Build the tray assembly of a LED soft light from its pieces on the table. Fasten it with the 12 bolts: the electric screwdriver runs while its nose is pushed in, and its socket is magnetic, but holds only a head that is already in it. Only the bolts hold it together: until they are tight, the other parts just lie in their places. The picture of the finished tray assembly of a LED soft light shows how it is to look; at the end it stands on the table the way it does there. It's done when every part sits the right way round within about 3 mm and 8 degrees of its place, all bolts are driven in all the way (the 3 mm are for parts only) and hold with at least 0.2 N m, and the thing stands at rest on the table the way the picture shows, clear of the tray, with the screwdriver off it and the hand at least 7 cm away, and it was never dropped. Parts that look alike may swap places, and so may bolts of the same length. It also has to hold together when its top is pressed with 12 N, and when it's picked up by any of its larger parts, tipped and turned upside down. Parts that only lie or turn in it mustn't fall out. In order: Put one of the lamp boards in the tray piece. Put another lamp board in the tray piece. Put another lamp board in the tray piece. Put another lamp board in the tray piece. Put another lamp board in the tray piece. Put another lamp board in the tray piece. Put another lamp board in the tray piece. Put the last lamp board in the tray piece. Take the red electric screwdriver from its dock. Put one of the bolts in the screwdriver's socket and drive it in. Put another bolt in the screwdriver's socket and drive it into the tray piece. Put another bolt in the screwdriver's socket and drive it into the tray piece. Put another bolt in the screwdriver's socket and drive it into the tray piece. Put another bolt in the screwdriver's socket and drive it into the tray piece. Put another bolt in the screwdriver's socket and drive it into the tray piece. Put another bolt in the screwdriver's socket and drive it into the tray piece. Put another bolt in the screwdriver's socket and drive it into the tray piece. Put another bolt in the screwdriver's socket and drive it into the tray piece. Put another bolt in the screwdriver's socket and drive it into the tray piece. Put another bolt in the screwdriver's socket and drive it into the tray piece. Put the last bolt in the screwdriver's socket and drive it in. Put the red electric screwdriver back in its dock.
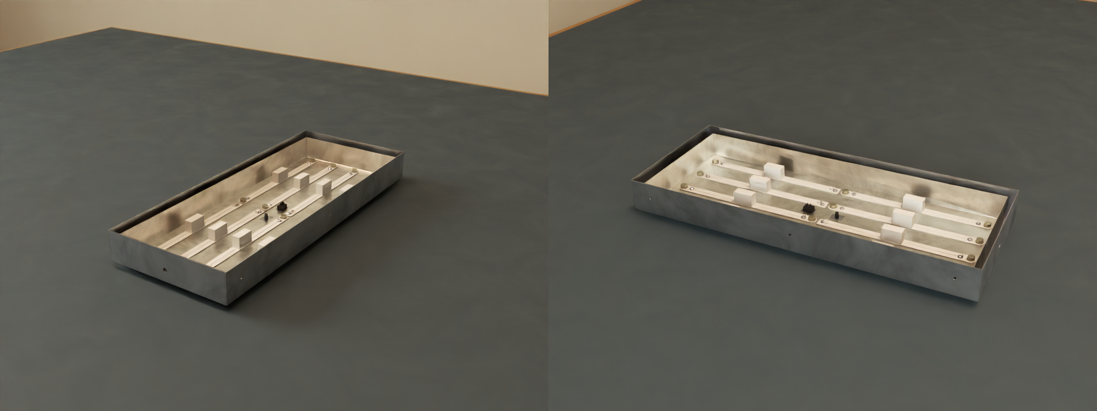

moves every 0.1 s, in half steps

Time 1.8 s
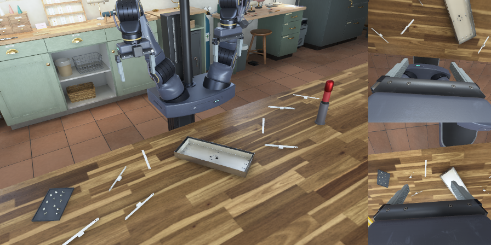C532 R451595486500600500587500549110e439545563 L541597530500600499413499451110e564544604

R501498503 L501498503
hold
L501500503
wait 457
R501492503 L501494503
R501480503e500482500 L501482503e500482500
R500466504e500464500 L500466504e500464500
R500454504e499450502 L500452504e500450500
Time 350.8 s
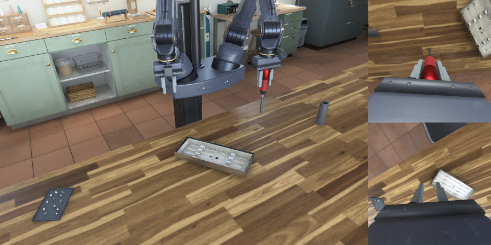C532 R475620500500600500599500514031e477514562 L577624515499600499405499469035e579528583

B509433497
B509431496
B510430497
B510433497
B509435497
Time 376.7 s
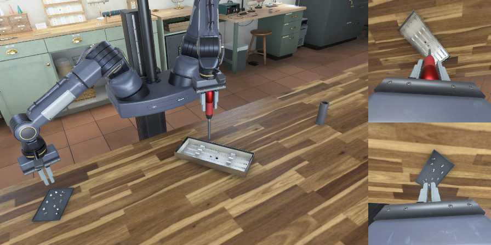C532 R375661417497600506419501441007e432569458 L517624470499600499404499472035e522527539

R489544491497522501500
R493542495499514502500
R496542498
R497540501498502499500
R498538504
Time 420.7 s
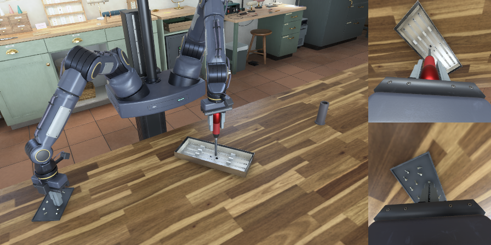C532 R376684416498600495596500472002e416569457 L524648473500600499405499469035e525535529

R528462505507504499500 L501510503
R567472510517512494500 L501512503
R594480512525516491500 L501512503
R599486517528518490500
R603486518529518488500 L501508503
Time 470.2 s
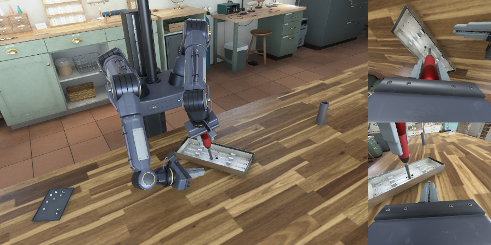C532 R508672437583532545548500412002e445592457 L513651456517592535408527473035e507562507

L498482499
L500464500498500499500
L498450488491502505500
L495438470481500510500
L490432446470500516500
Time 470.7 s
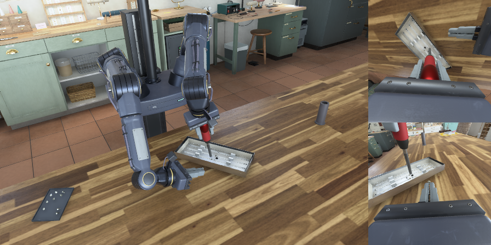C532 R508672437583532545548500412002e445592457 L512641453514595528407523471035e508557509

L484438429464500520500
L484450429465500518500
L487464443471500514500
L491480464480500511500
L496502488491500505500
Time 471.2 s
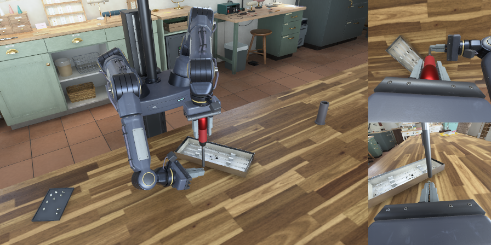C532 R508672437583532545548500412002e445592457 L509631436499600501405500468035e512553512

L500512500497500501500
L501506503
hold
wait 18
L500498504
L499500508
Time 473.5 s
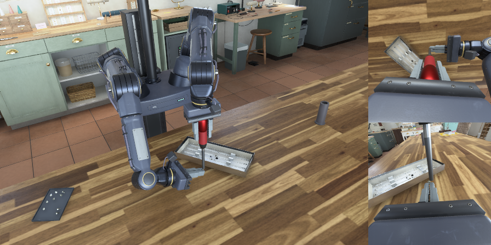C532 R508672437583532545548500412002e445592457 L509632436499600500405500468035e512554511

L498502510
L499504508502500501500
hold
L501500503
L500500504500506500500
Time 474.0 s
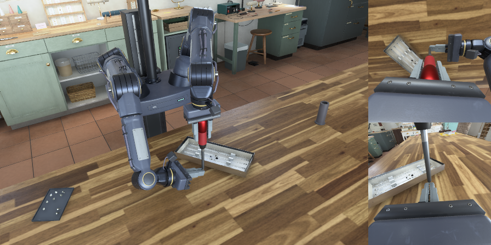C532 R508672437583532545548500412002e445592457 L509634437499600501405500469035e512554511

L500500504500516500500
L500498504500534500500
L500500504500554500500
R499496502 L500500504499572502500
L500500504499584502500
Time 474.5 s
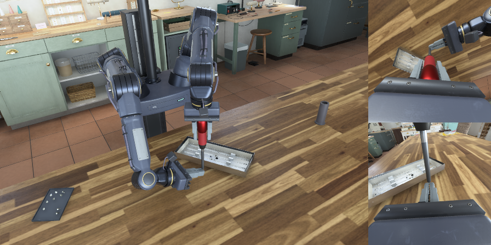C532 R508672437583532545548500412002e445592457 L509634437499600501401499515035e514554512

L500498504498592499500
L498500504500592500500
L499500502500592500500
L500498500500586500500
L502496501500564500500
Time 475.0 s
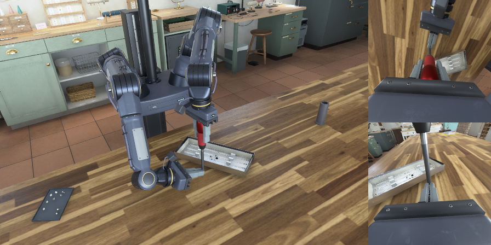C532 R508672437583532545548500412001e445592457 L509634437501600501444499583035e518555512

L502498501499520502500
L501498503499476502500
L500496504498446499500
L498496504498428499500
L499496502500414500500
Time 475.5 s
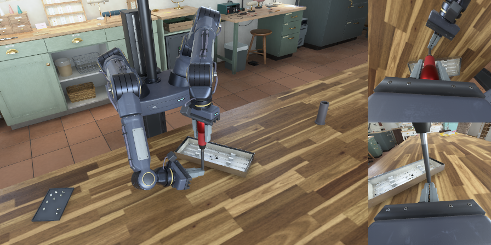C532 R508672437583532545548500412002e445592457 L509634437500600501418499557035e517554512

L499496502500408500500
L499496502498410499500
L498496504498412499500
L500496504500412500500
L501496503500428500500
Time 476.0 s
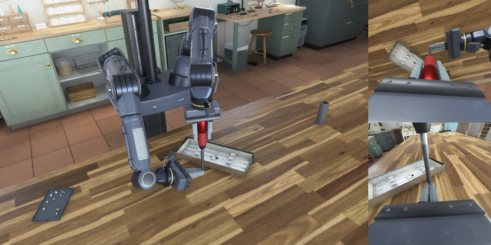C532 R508672437583532545548500412002e445592457 L508634437499600501403499478035e513553512

L501496503500464500500
hold
L500494504
hold
hold
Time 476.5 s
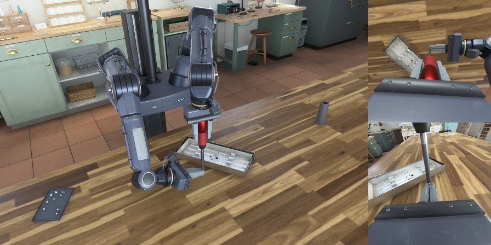C532 R508672437583532545548500412001e445592457 L508634437499600501405499469035e513553512

L501496503500498500500
hold
hold
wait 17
L499498502
R501500503500500500514
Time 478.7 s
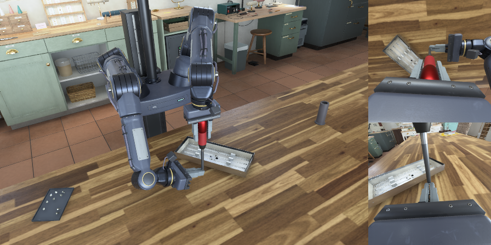C532 R508672437583532545548500412002e445592457 L508634437498600501405499468035e513553512

R501498503500500500509
R501498503
hold
L500498504
hold
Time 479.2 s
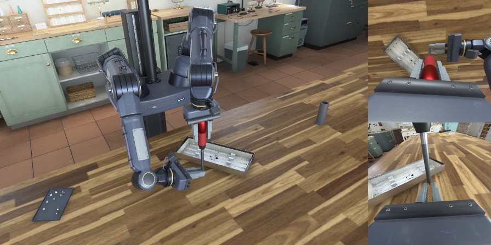C532 R508672437583532545548500412011e445592457 L508634437499600501405499468035e512553512

L500488504
L502474505
L511472522
L524486553
R491498501498504504503 L534500581
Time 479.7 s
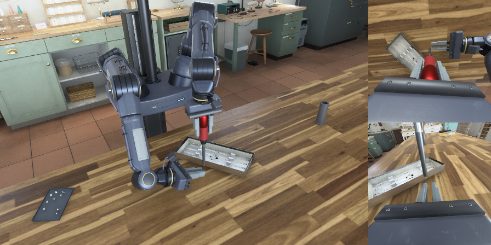C532 R508672437583532545548500412011e445592457 L510631442499600501405499468035e514547516

R475496498497510507500 L541506595
R451496493495518511500 L543506597
R425498489493526517500e473438502 L544508598
R402498486493534523503 L544510598
R394500485493538527495 L543510597
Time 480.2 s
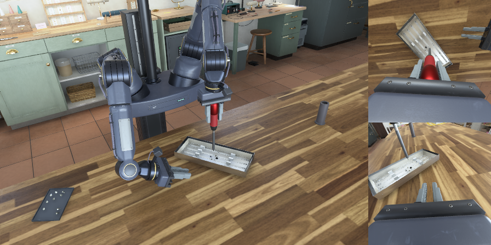C532 R492672435585545526529501404014e439578458 L522634468499600500405499468035e523533533

R390500483495538528500 L532516580
R386500482497540529500e471440514 L519526553
R385498481499540530500 L511534526
R386500484501540530500 L507538509
R383500485503540529500e481458516 L504532502
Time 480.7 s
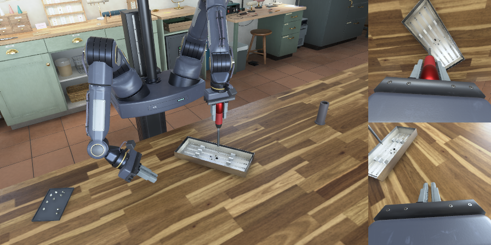C532 R462672429574567494491501400008e430561461 L527642480499600501405499468035e527531537

R388498485504540528500 L499516502
R386498484507542531500 L499508502
R386500484509542530500 L499506502
R386502482512542529500e503486508 L500504500
R383504480515544528500
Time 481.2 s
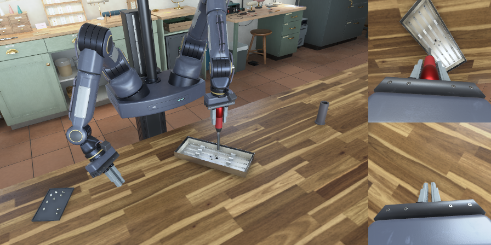C532 R435672425551583478458501409008e427554465 L527646480499600501405499468035e527532534

R382502482517544526500
R384502483518542525500e515514495
R386502484521542524500
R389502485521542522500
R386502484524544521500
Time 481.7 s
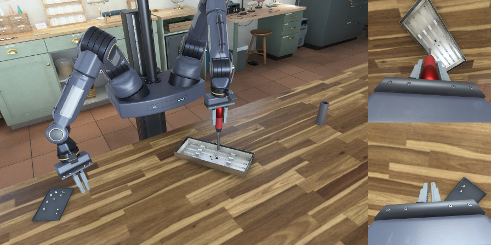C532 R404673419521595479426502433008e429558463 L527646480499600501405499468035e527532534

R390506483525542519500e508568469
R391508482526542517500 L501498503
R392508480527542513500
R404508482524538510500
R424512491519530508500
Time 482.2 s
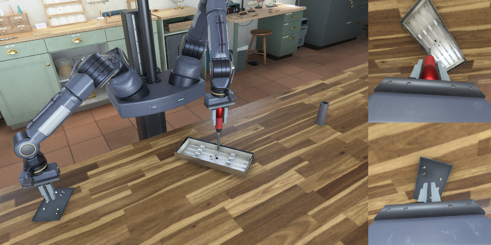C532 R372676413501600501405502469008e424577455 L527646479499600501405499468035e527532534

R453518498510520506500
R480526501505510504500
R500524500
hold
R501500503
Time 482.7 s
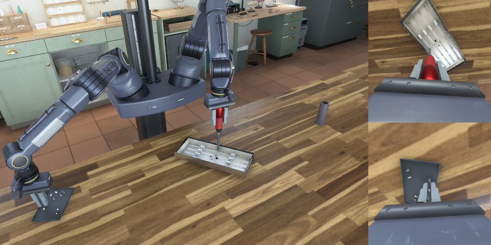C532 R366681412499600506402500479008e419585453 L527646479499600501405499468035e527532534

hold
hold
hold
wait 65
R503498499500498500506
R503496493500492500500 L499498502
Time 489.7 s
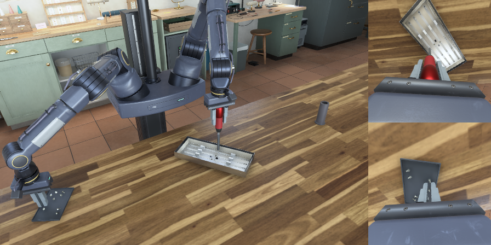C532 R366681412499600506403500477008e419585453 L527646479499600501405499468035e527532534

R503496486500484500500e501512498 L500498500
R505496483500482500500 L500500500
R505496487500486500500 L500502500
R504498495500492500497 L499502502
L501500503
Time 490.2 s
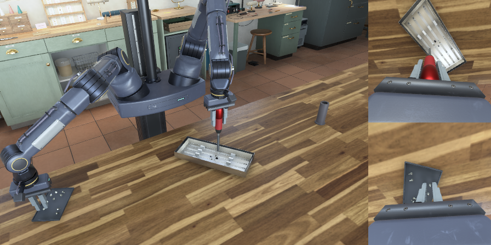C532 R367681408498600506406500466014e419587453 L527647479499600501405499468035e527533533

L501502503
R499498502498500499507 L503502503
R499506502
R500514504 L501498503
R500516504
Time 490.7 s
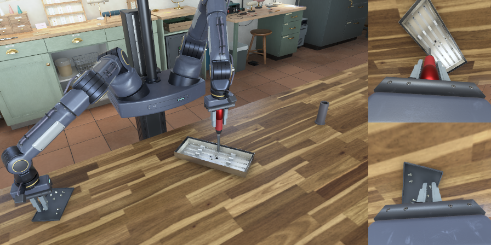C532 R367683409499600506406501466011e418588453 L527648479499600501405499468035e527533533

R499510502
R499506502
R500504504
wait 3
R501500503
hold
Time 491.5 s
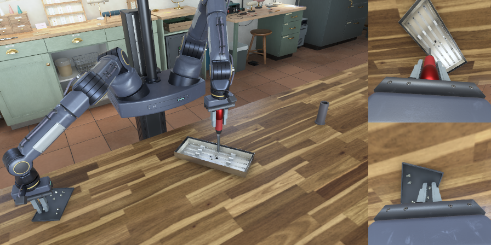C532 R367685409498600505406500466011e418589452 L527648479499600501405499468035e527533533

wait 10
R499502502 L501498503
R499502502500500500490
L501500503
L499502502
L499502502
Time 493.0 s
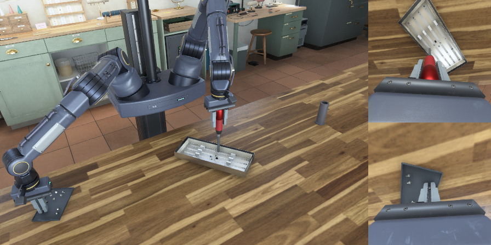C532 R366685408498600505406500466006e418589452 L527648479499600501405499468035e527533532

hold
hold
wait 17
R501500503
R503488503 L500502504
R505480504 L500502506
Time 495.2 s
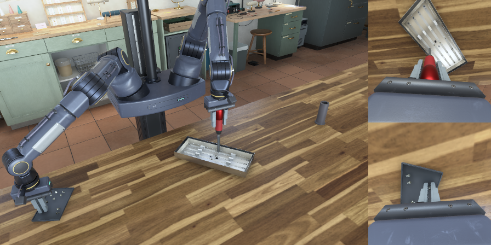C532 R366684408498600506406500466006e418589452 L527648479499600501405499468035e527533532

R511488505 L500500506
R517504505 L500500506
R514512503
R506510502500500500514 L500500504
R501504503500500500504 L499500502
